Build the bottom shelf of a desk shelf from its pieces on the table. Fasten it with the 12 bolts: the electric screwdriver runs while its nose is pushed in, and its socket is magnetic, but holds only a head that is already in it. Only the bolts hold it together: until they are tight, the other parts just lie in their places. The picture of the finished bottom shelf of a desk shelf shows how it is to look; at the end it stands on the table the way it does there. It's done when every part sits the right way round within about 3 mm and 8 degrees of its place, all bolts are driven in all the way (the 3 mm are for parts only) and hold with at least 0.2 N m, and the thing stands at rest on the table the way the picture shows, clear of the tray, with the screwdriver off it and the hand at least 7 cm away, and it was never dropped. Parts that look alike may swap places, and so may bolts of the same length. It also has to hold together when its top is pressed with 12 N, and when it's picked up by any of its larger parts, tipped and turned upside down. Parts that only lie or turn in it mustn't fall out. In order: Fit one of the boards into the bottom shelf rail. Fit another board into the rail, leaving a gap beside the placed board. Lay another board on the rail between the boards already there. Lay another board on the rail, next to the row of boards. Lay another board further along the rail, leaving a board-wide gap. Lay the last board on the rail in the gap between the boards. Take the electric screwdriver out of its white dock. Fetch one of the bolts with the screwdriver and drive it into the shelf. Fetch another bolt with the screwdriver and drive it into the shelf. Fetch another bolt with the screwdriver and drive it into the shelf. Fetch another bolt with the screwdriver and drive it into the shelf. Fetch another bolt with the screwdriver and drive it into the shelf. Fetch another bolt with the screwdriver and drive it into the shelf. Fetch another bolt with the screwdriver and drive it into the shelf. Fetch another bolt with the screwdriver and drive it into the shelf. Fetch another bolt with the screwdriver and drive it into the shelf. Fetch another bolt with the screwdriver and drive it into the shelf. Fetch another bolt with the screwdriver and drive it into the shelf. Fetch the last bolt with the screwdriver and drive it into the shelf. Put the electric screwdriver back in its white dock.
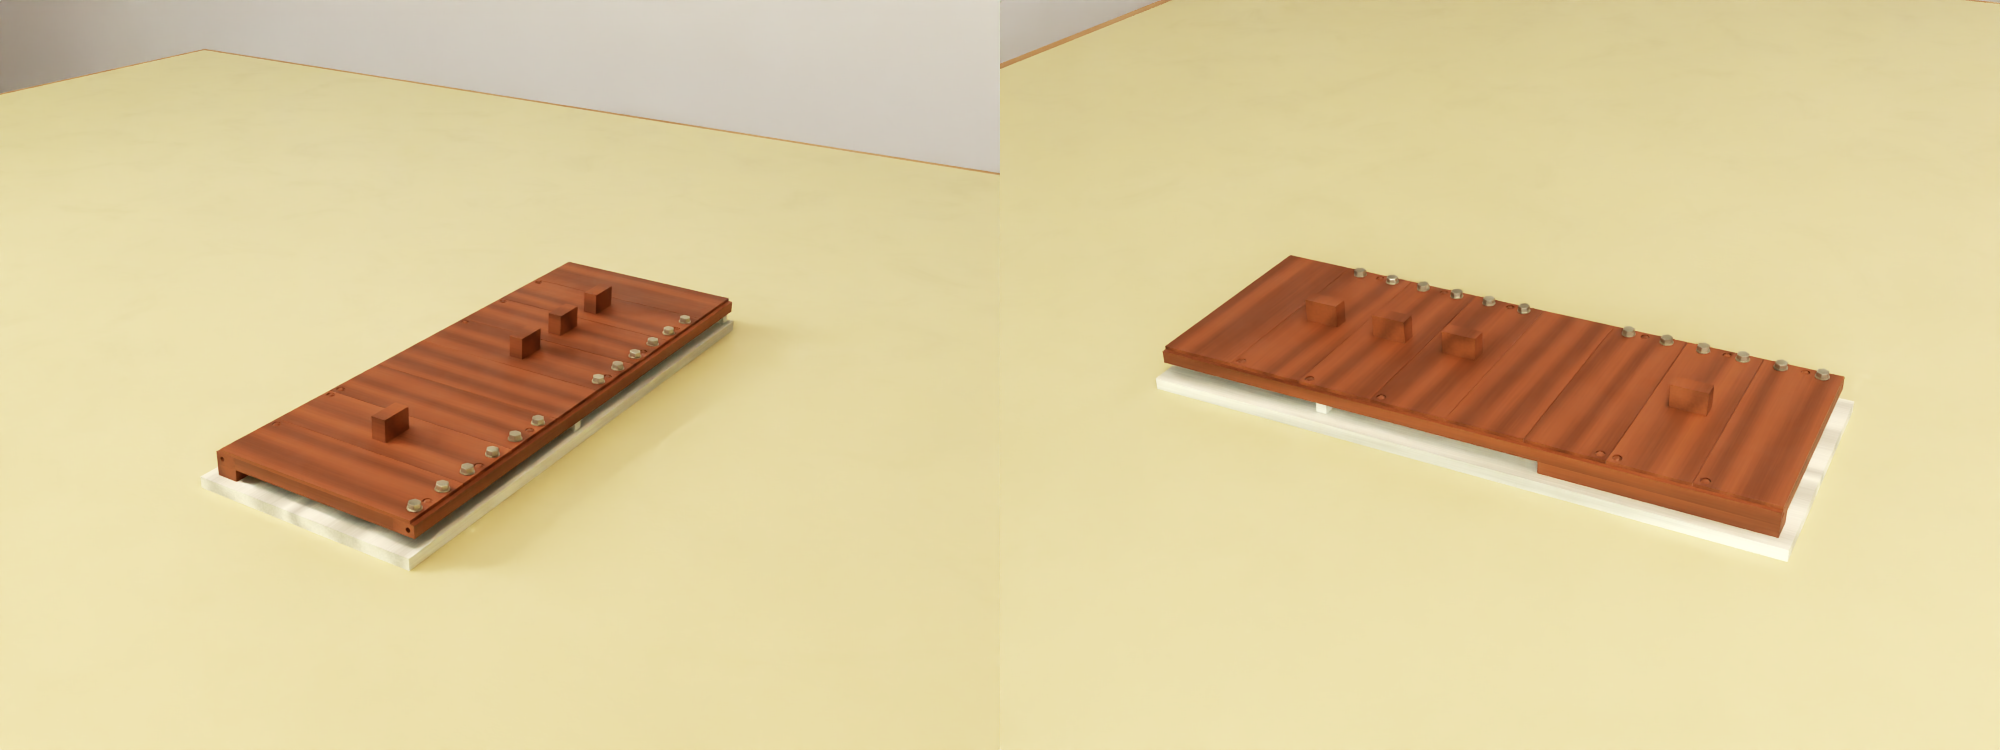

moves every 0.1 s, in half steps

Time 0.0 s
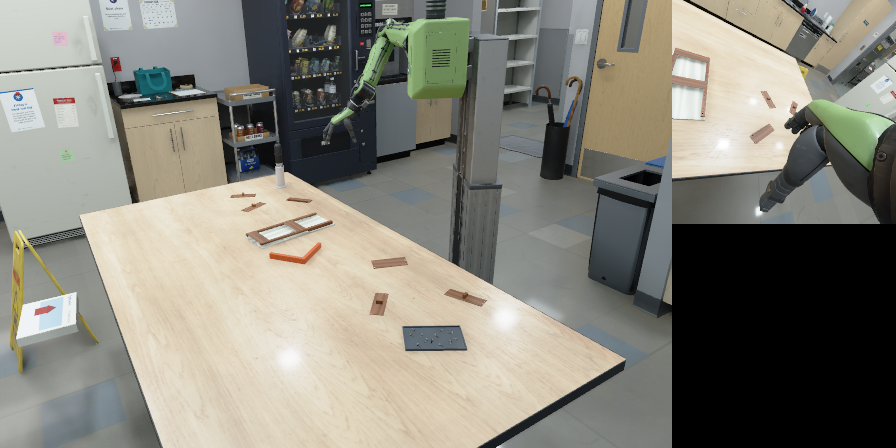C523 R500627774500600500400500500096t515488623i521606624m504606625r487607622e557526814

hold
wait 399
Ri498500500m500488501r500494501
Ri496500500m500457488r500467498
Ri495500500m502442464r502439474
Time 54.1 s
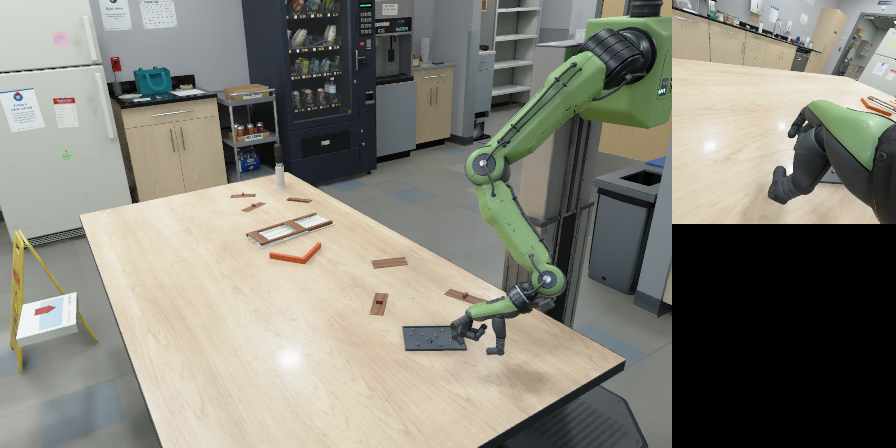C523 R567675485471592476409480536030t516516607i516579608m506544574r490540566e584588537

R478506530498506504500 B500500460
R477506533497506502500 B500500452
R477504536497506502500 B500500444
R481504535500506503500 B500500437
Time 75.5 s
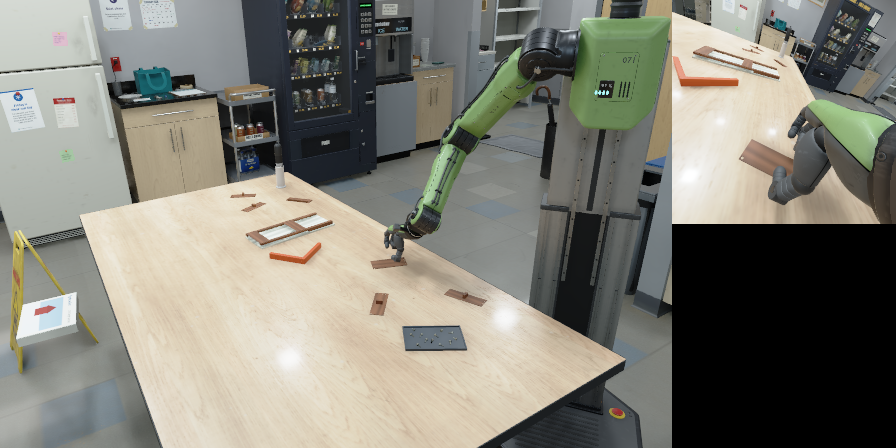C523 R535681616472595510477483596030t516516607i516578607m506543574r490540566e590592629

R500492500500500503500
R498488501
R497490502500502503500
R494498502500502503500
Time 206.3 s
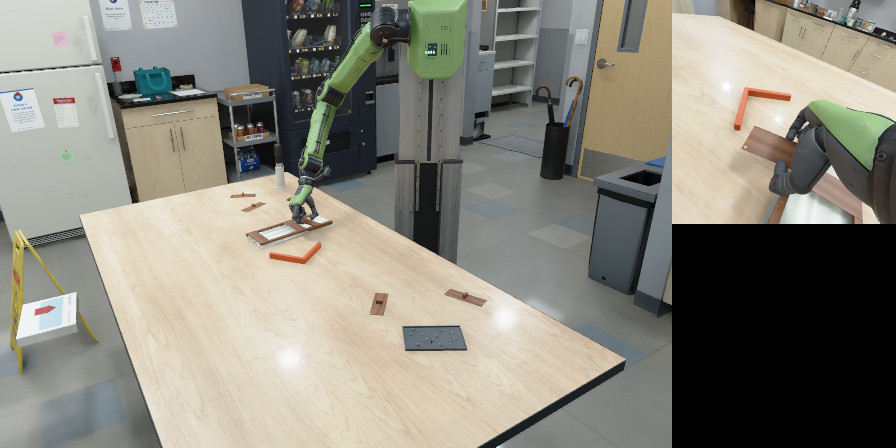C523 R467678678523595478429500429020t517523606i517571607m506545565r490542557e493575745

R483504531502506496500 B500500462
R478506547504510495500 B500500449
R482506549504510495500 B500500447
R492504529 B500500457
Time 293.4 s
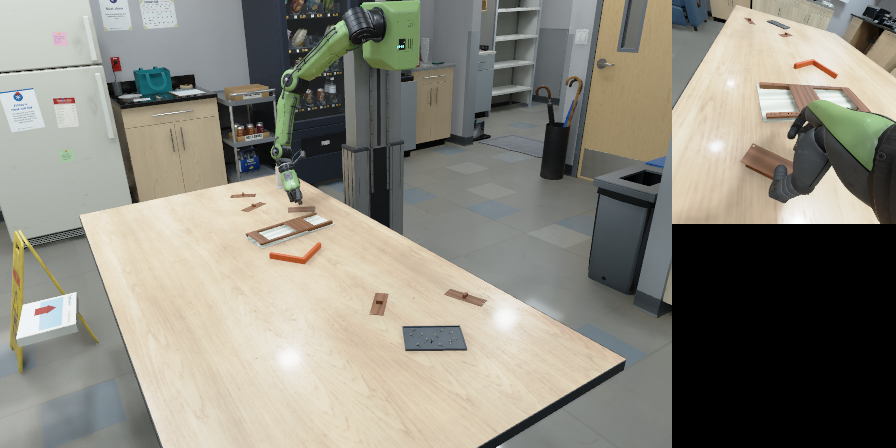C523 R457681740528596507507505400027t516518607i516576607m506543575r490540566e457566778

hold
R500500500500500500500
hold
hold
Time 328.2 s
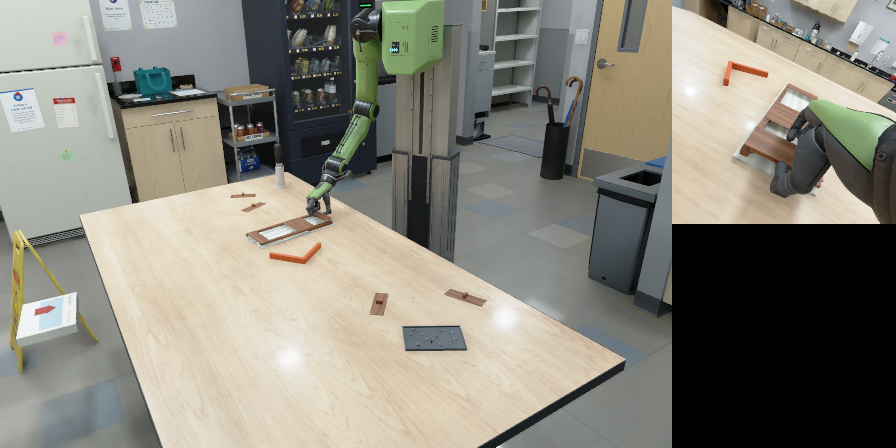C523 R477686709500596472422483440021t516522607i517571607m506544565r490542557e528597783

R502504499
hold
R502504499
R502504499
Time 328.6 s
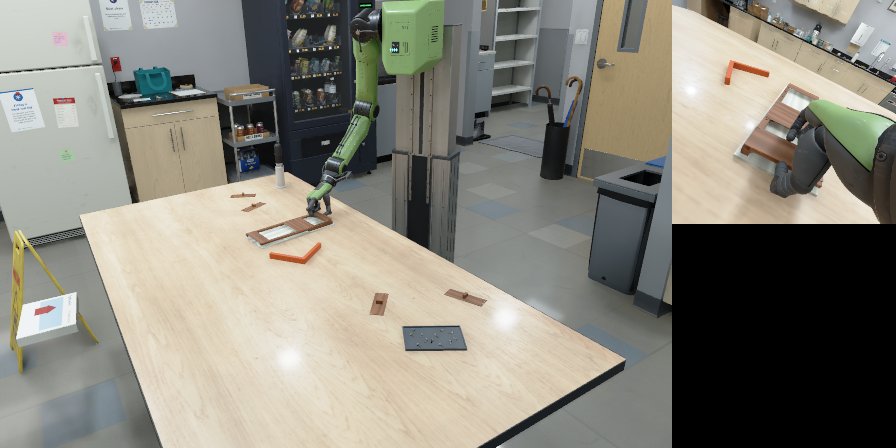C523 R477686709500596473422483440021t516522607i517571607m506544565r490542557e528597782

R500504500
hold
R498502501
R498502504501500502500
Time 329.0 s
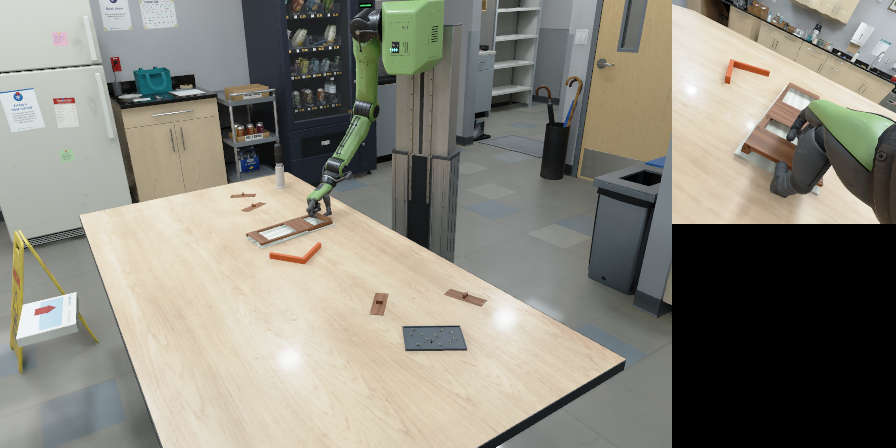C523 R477687709500596473422483440020t516522607i517571607m506544565r490542557e528597782

hold
hold
R502502499500500500500
R502504499
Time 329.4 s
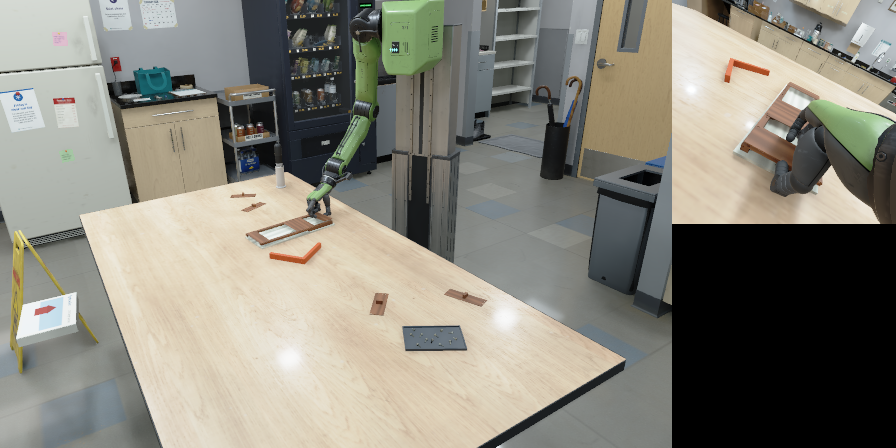C523 R477687709500596473422483439019t516523607i517570606m506544565r490542557e527597782

R502506499t501503499
R499504498
hold
R498502501
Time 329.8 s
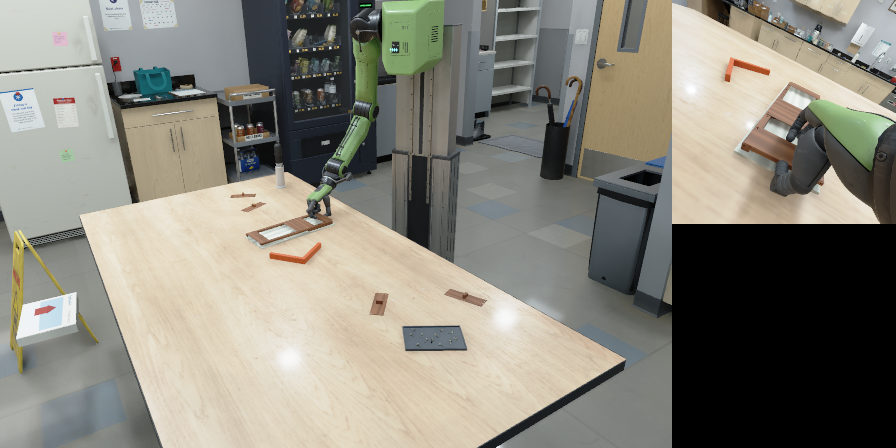C523 R477688709500596473422483439019t516524606i517570606m506544565r490542557e527597781

Rt500502500i500497500
R499502498i500498500m500500501r500500501
hold
R502502499t500501499i500499500m500500502r500499502
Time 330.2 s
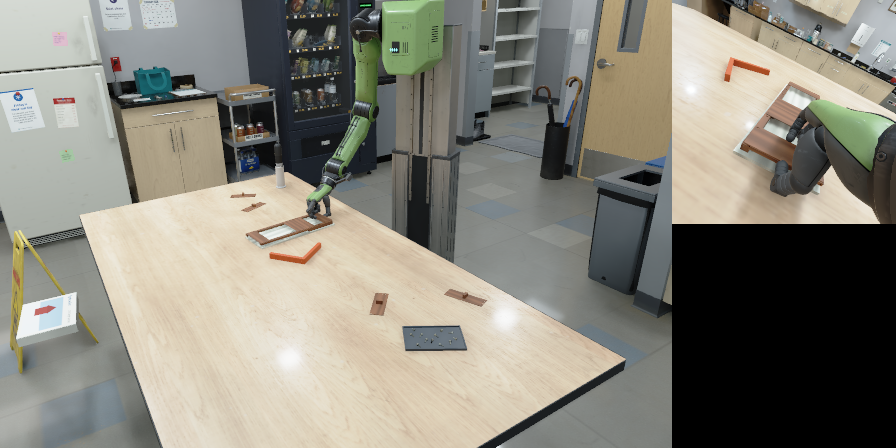C523 R476688709500596473422483439019t516523607i517570607m506544565r490542558e527597781

Rm500499503r500499502
R503500500i500500501m500499503r500499502
Rm500500503r500500502
R503502500i500499500m500500502r500500502
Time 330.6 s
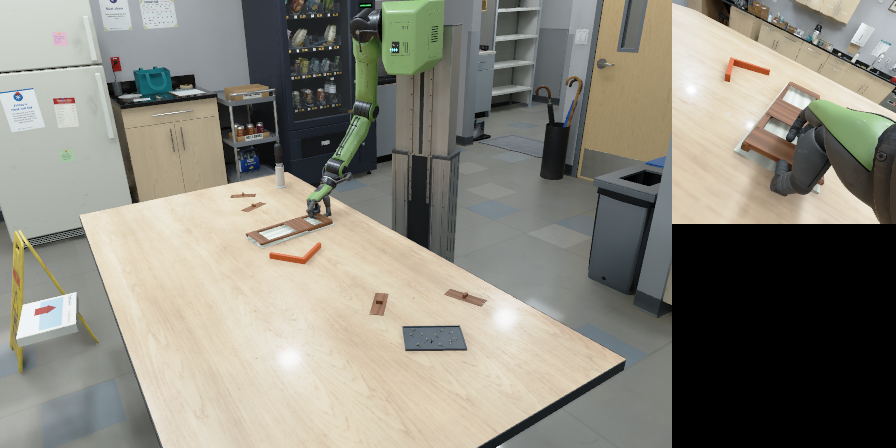C523 R477688709500596473422483439018t516524606i517571607m506544569r490541561e527597781

R501502502i500499500
Rm500500501r500500501
hold
R500502500
hold
hold
hold
hold
hold
hold
hold
hold
hold
Rm500500499
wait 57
Rt500499500i500501500
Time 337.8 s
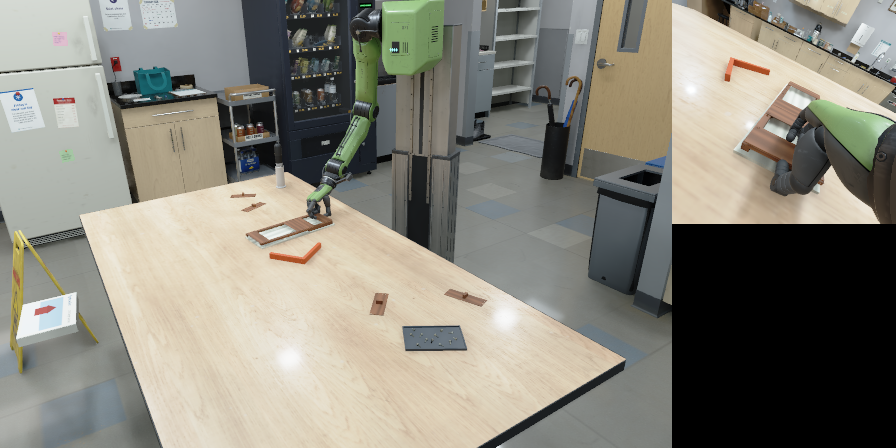C523 R477688709500596473422483439018t516524606i517571607m506544569r490541562e527597781

R502502499t500498500i500502500
hold
hold
Rt499497500i499503500
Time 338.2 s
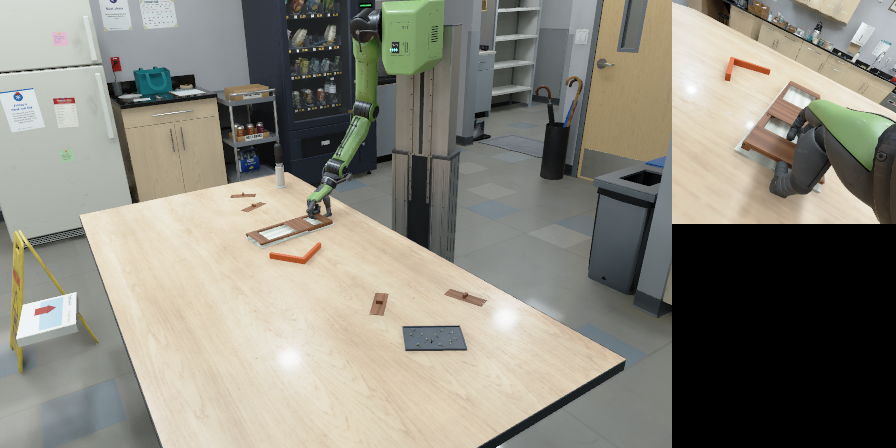C523 R477688709500596473422483439021t516522606i517573607m506544569r490541562e527597781

Ri499503500
Rt500497500m500500501
Rm500500503r500499502
Ri500500501r500499503
Rm500500503
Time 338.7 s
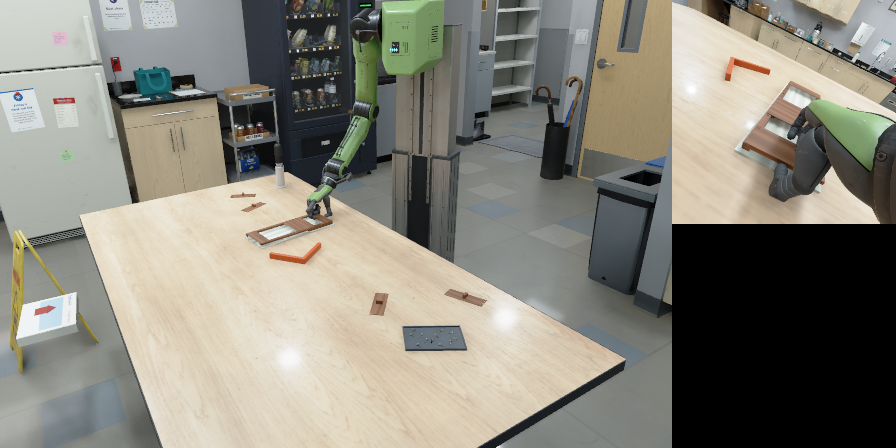C523 R477688709500596473422483439026t516519606i516575607m506544572r490540564e527597781

Rr500500502
R500496500
R500490500m500500501
R500484500
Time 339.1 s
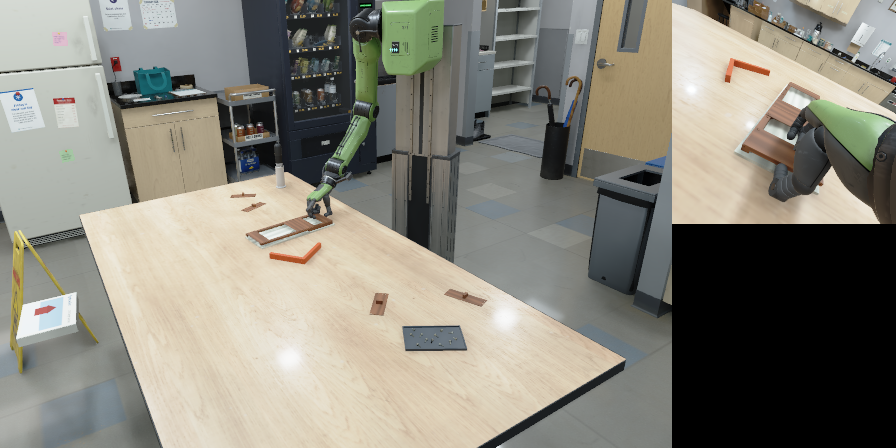C523 R477687709500596473422483439026t516519606i516575608m506544574r490540566e528597781

R500480500
R501476502
R500470500
R500466500
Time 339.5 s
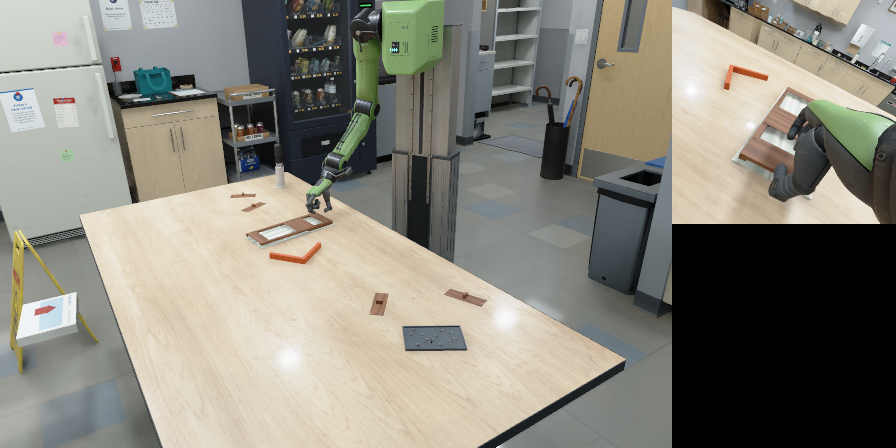C523 R477681709500596473422483439026t516519606i516575608m506544574r490540566e529596785

R500464500
R500474500500500500500
hold
hold
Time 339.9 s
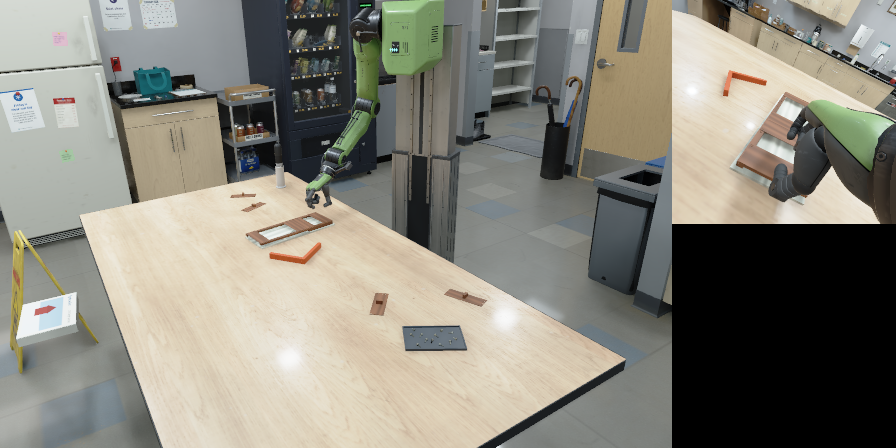C523 R477677709500596473422483439026t516519606i516575608m506544574r490540566e529595788

hold
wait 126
B500500501
R502500496 B500500506
R507500489501498502500 B500500515
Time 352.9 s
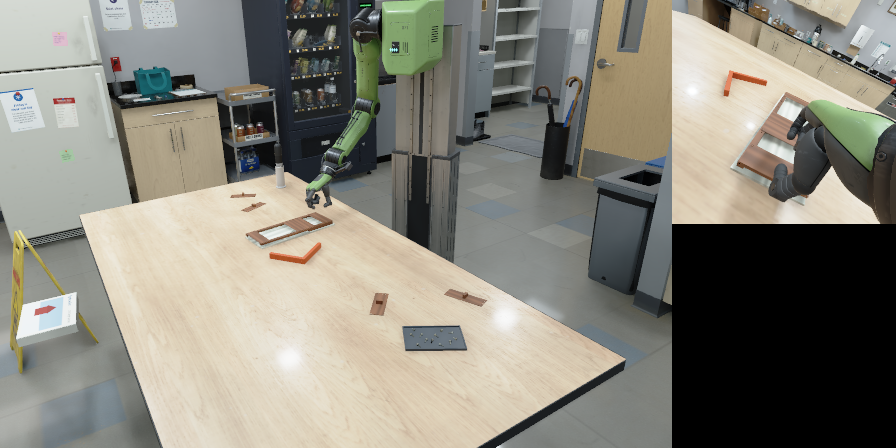C523 R477677708500596473423483439026t516519606i516575608m506544574r490540566e529595788

R510498480501496502500 B500500526
R512498473500494503500 B500500535
R515500471500494503500 B500500543
R518500474501494502500 B500500550
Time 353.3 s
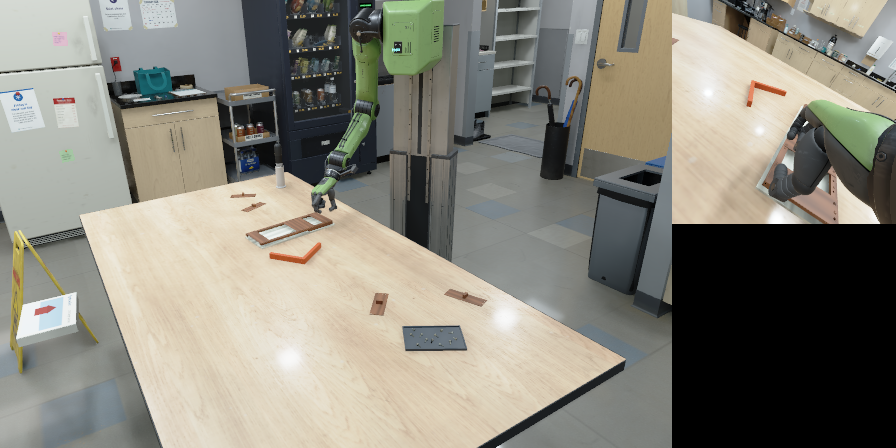C523 R484677695502596473432482429026t516519606i516575608m506544574r490540566e528596780

R517500476501494502500 B500500558
R518500478501496502500 B500500564
R518500481501496502500 B500500570
R516500482501496502500 B500500575
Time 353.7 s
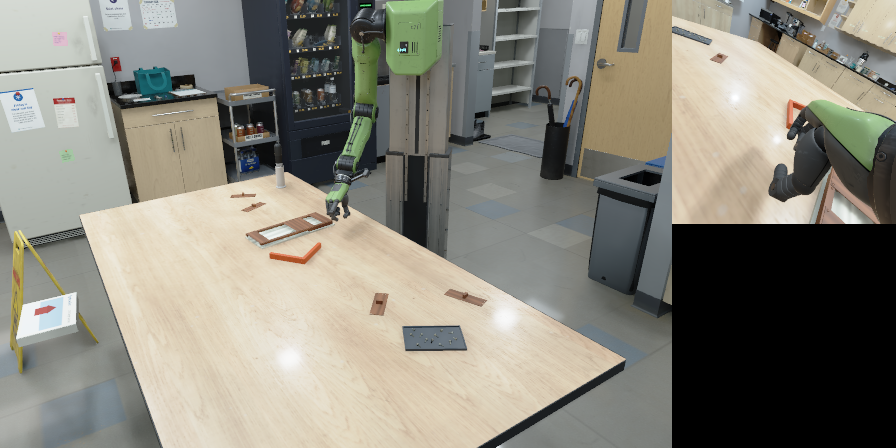C523 R499677676506597475449482416026t516519606i516575608m506544574r490540566e526597768

R516500485501496502500 B500500579
R516500488 B500500582
R512500493501498502500 B500500584
R509500495 B500500585
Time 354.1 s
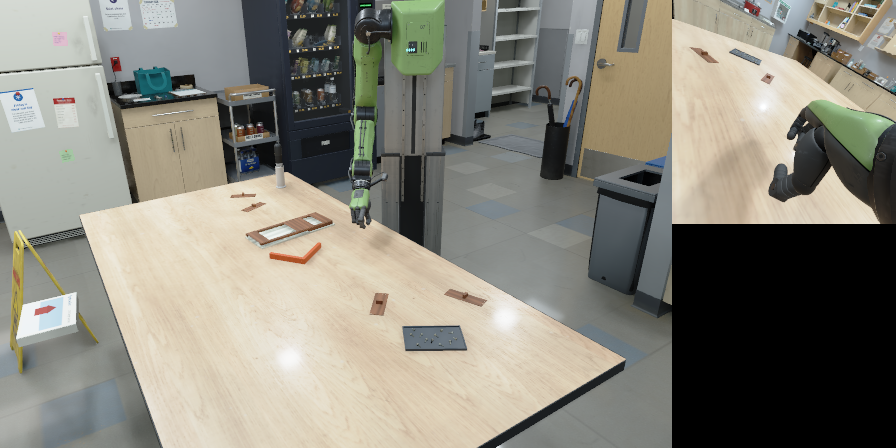C523 R519677660511597478469482407026t516519606i516575608m506544574r490540566e525598755

R508500497500498500500 B500500586
B500500584
R500500500 B500500582
R494498502 B500500578
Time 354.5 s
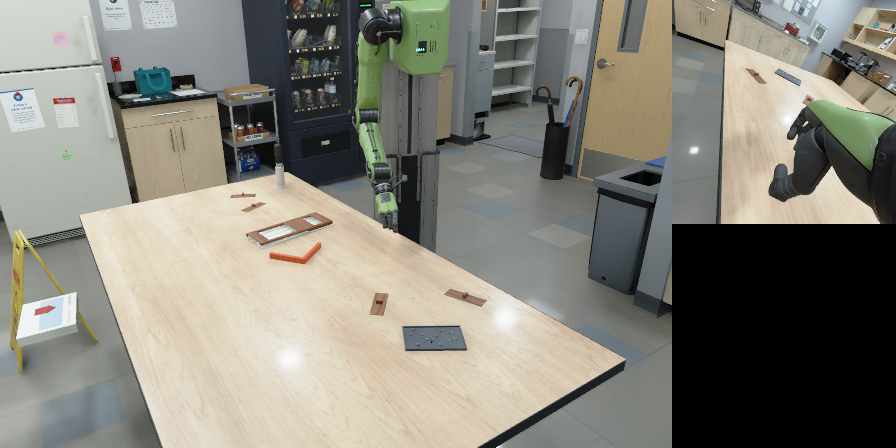C523 R546677649516597482497482402026t516519606i516575608m506544574r490540566e526598743

R490498503499502498500 B500500574
R488500504 B500500569
R485500504502502499500 B500500563
R481500502502504499500 B500500556
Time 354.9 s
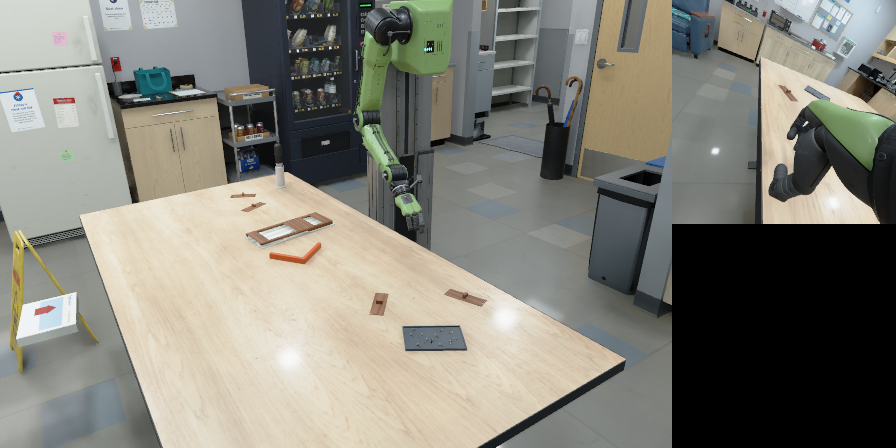C523 R564677646520597485515482403026t516519606i516575608m506544574r490540566e526598734

R477500500500504497500 B500500548
R473500501500504497500 B500500540
R471500502500504497500 B500500532
R470500501500504497500 B500500523
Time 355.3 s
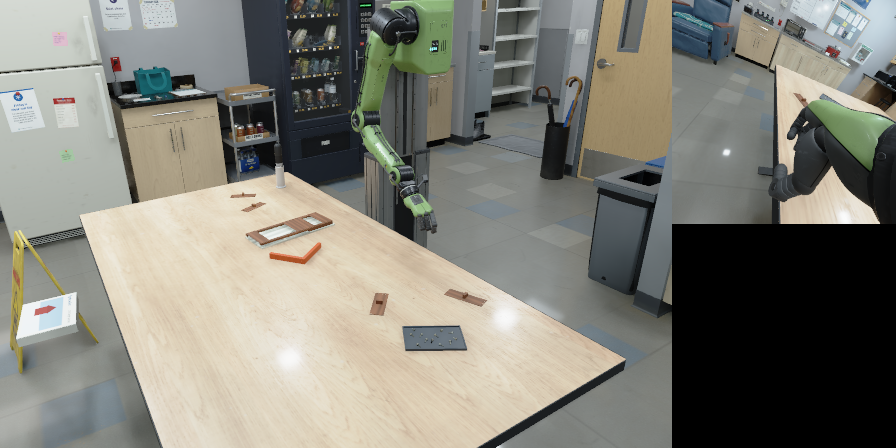C523 R572677645522597487523482404026t516519606i516575608m506544574r490540566e524597728

R469500499502506499500 B500500514
R469500499502506499500 B501500505
R470498498500504497500 B506500500
R477500500500504497500 B515500499
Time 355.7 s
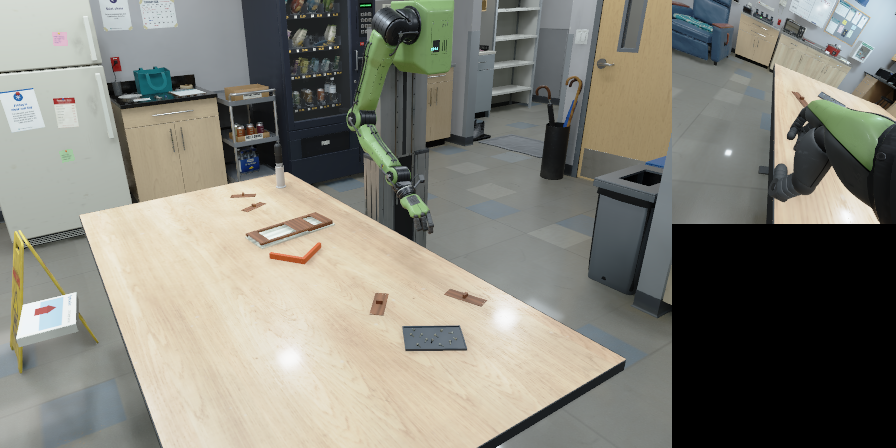C523 R568677645524596488522482404026t516519606i516575608m506544574r490540566e520595726

R486502498 B526500499
B535500499
R502502493 B543500500
B551500500
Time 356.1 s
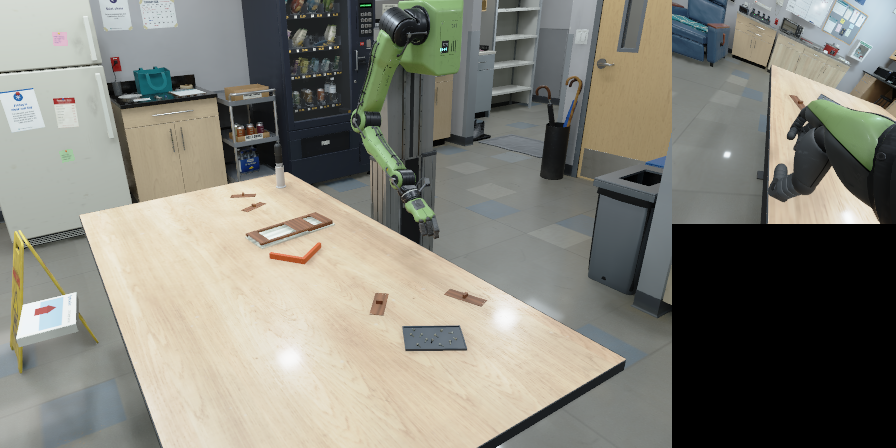C523 R573677633525596488521483404026t516519606i516575608m506544574r490540566e525595714

B558500500
B563500500
B567500500
B570500500
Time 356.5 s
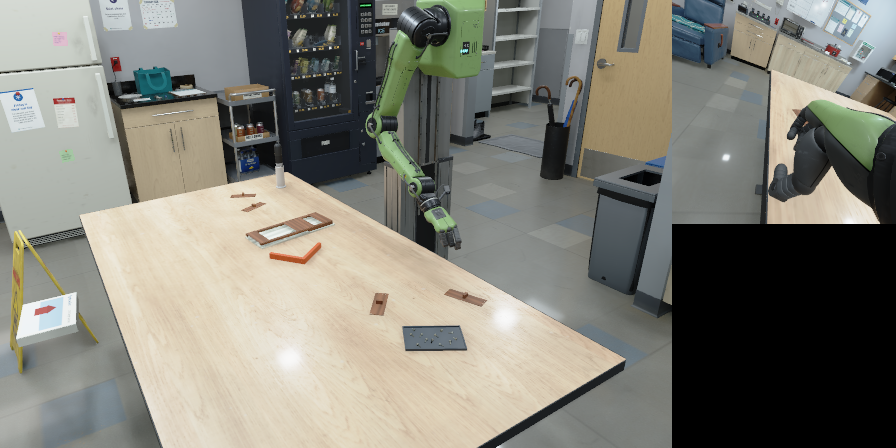C523 R586677610525596488521482404026t516519606i516575608m506544574r490540566e538595692

B571500500
B571500500
B569500500
B567500500
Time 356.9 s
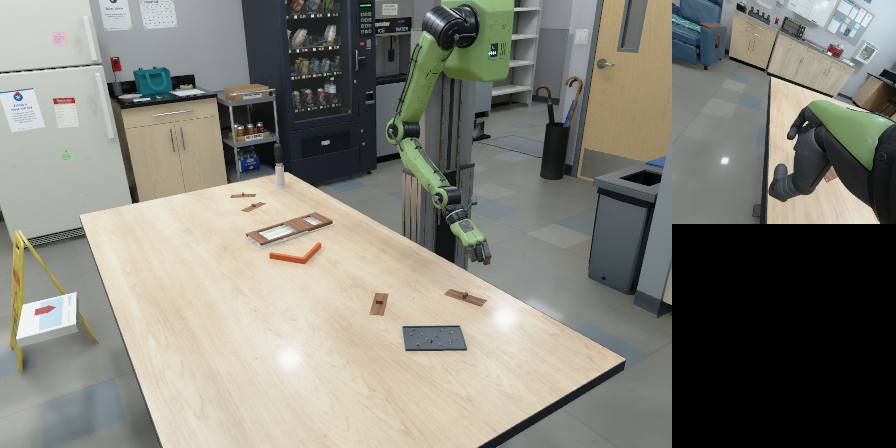C523 R600677588524596488521483404026t516519606i516575608m506544574r490540566e553595666

B562500500
B557500500
B550500500
B542500500
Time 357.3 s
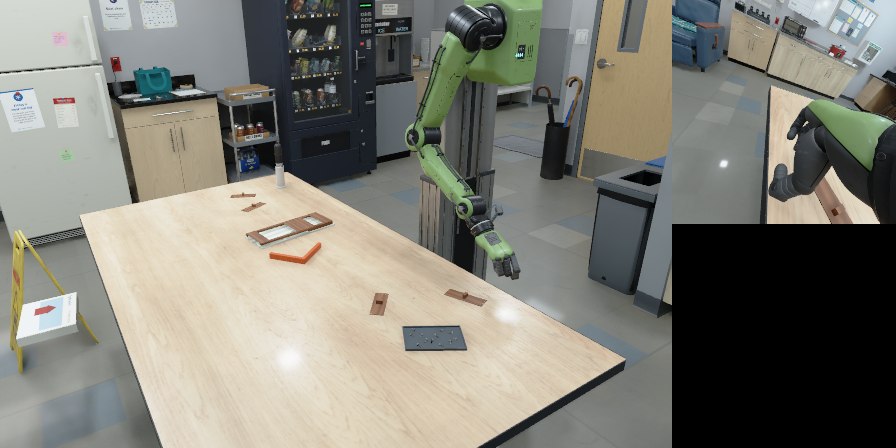C523 R614677563524596488521483404026t516519606i516575608m506544574r490540566e565595645

B532500500
B523500500
B514500500
R495498504 B505500496
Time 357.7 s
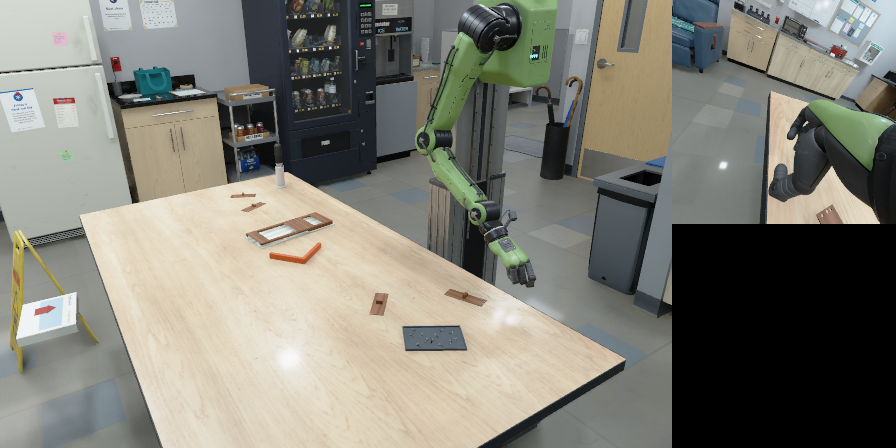C523 R619677554524596488521483404026t516519606i516575608m506544574r490540566e571595636

R490498503502502499500 B500500485
R474498502502504499500 B499500471
R466500501503506498500 B500500465
R473502501 B500500472
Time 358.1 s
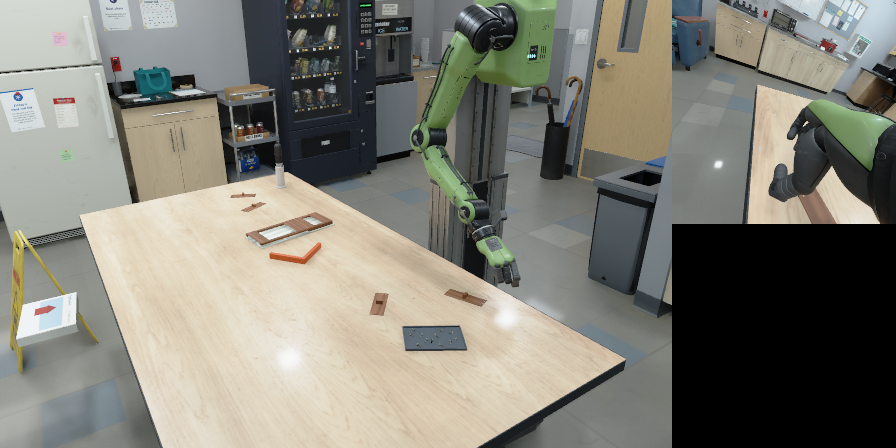C523 R608677556524596487512484402026t516519606i516575608m506544574r490540566e566594640

R499502498500500500500
R525500496498496501500
R535498496497494502500
R526498498
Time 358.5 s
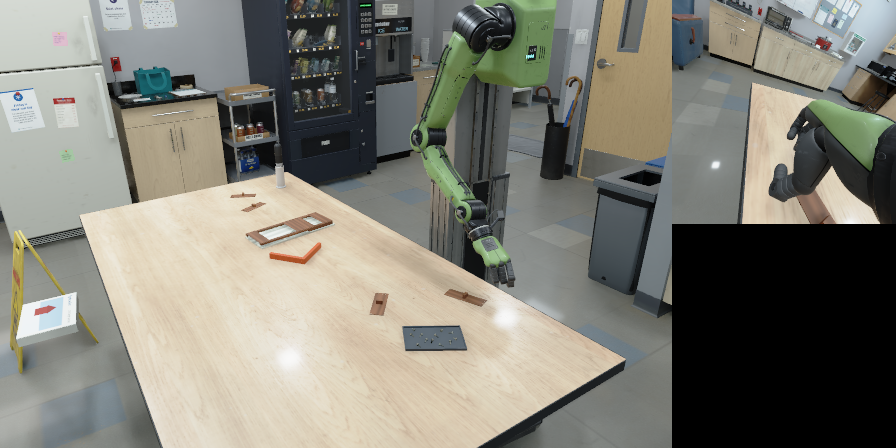C523 R608677556524596486511483402026t516519606i516575608m506544574r490540566e568595641

R512500499
hold
hold
hold
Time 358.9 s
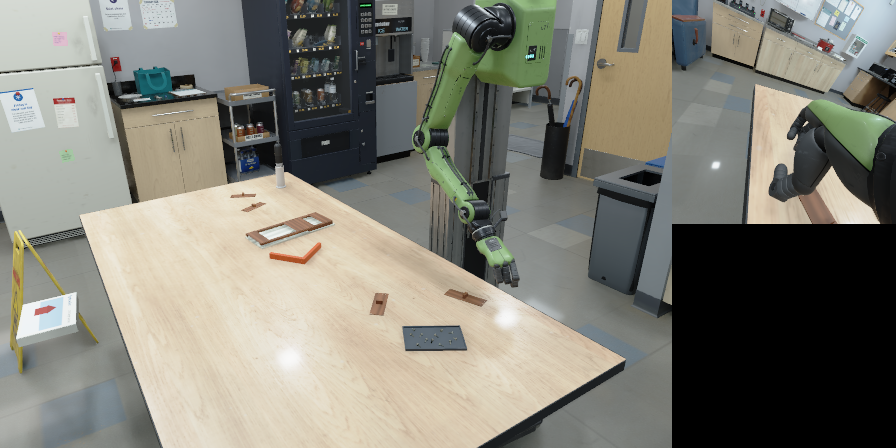C523 R610677555523596486512483402026t516519606i516575608m506544574r490540566e569595641

hold
hold
hold
hold
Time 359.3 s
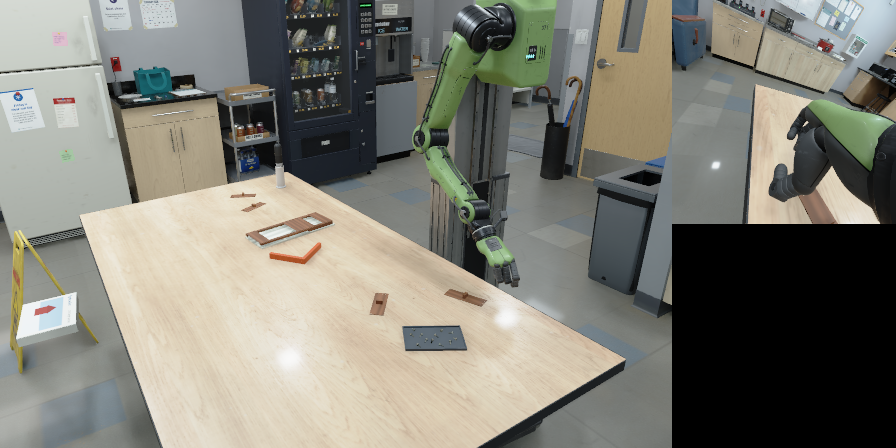C523 R610677555523596486512483402026t516519606i516575608m506544574r490540566e569595641

hold
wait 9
Ri500499500
R490502497503504500500t501504501i501495500
R472504494509510498500
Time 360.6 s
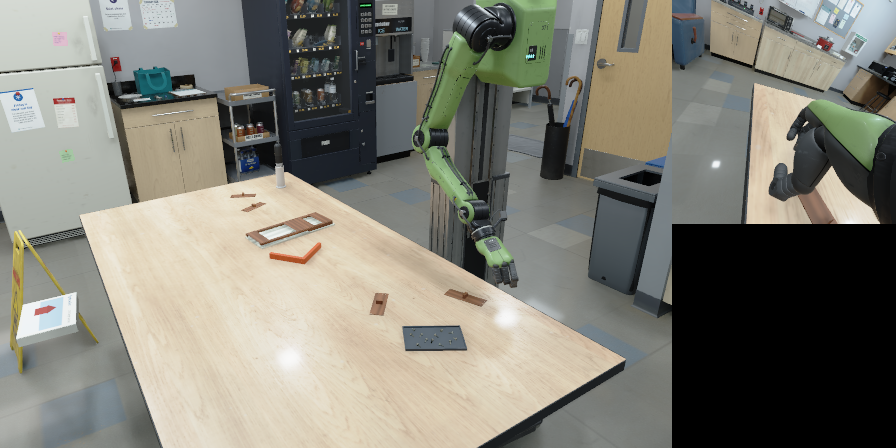C523 R609677555523596487510485402023t517520607i517572608m506544574r490540566e569595641

R454506490514518499500i500495500
R437508488519524498500t500502500i500497500
R432508487519528498500
R429508487519530498500t500501500
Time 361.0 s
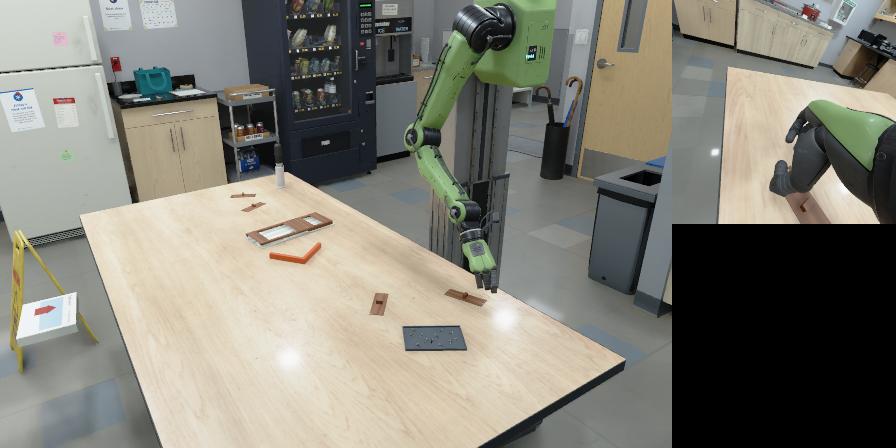C523 R598679553524597495495496400018t517523607i517569608m506544574r490540566e562593637

R430506488518532501500t500501499i500497499m500500499r500500499
R433504489517532502500t500503499i501496499m500500497r500500497
R436504489516532501500t500503499
R436504489514534502500t500501500i499502500m500500501r500500501
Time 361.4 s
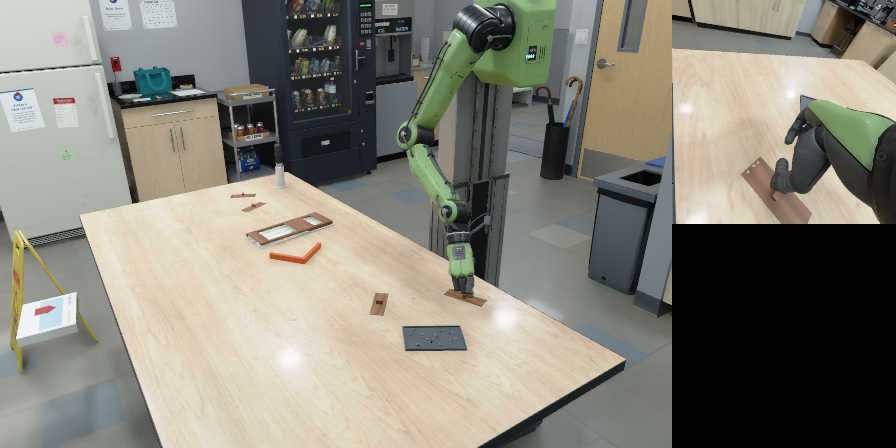C523 R582680552523597502469509405013t517526606i518565607m506544571r490540563e556591632

R435504492512534503500i499503501r500500503
R438502492510534503500
R441502495510534503500
R441500495508534504500
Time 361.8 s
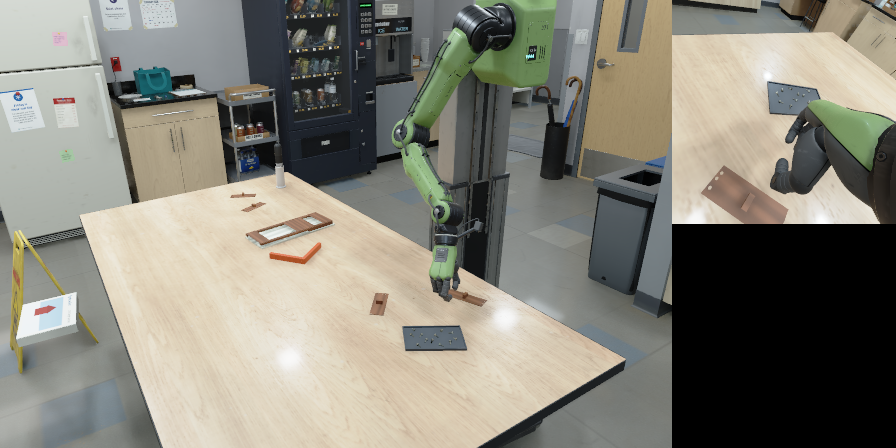C523 R570681551523597504447515417015t517526606i517568608m506544574r490540566e552589628

R442500497508536504500
R443498499506536505500
R444498500505536504500
R444500500504534505500
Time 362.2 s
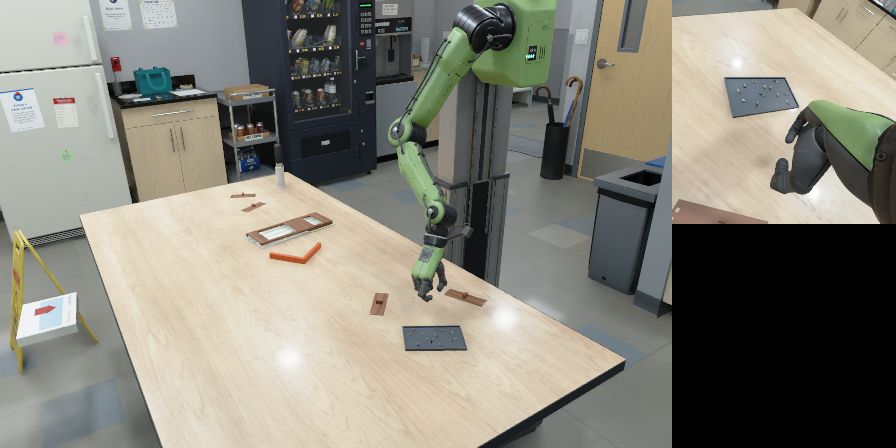C523 R558681551521598502426517434015t517526606i517568608m506544574r490540566e549587625

R444500503505534506500
R448500505503536508500
R449498506502536506500
R449498506501534507500
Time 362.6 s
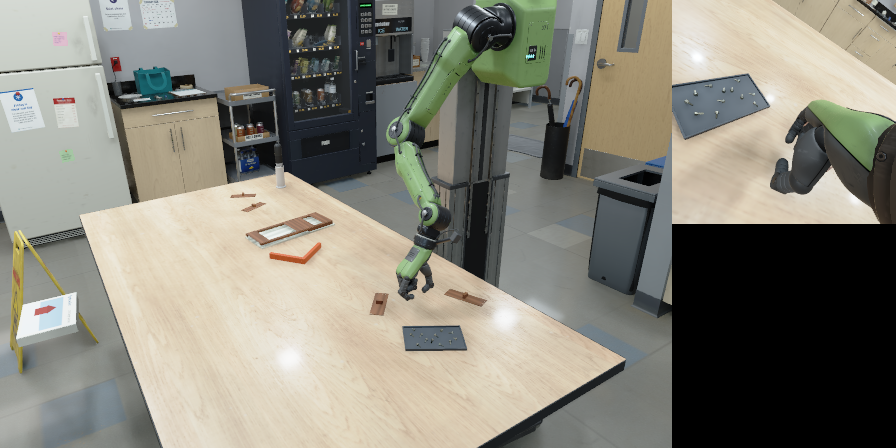C523 R547681552517599499411515456015t517526606i517568608m506544574r490540566e547586622

R449498509501534507500
R450498511501536507500
R451498512499536508500
R454498513499534508500
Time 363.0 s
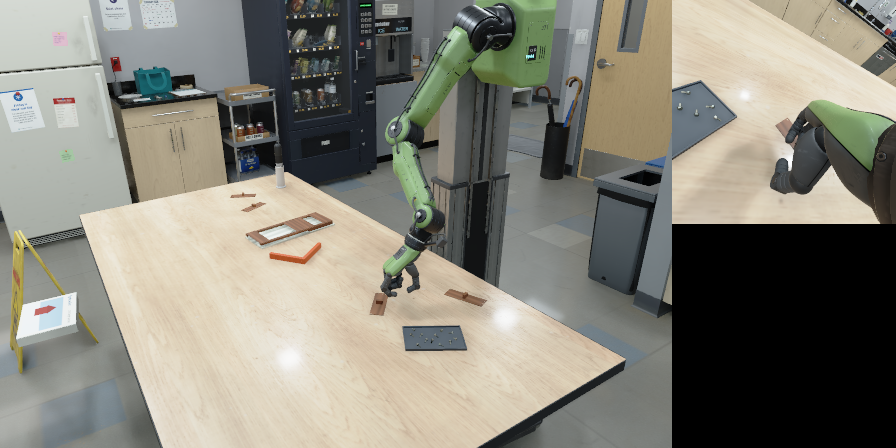C523 R536681554510599495402509480015t517526606i517568608m506544574r490540566e547586620

R454498516500534510500
R457498516499534511500
R457498516497536510500
R458498518496534511500
